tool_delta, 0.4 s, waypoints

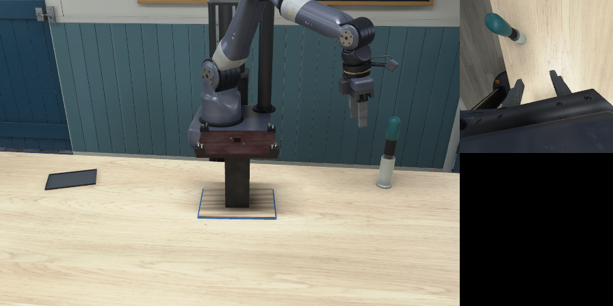R 340 408 1071, 15 99 3, 7 2 -100, 56. Base. Camera 649, 0 43 90, 100 1 0

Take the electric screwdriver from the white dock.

R624449538497482501500 B500500500
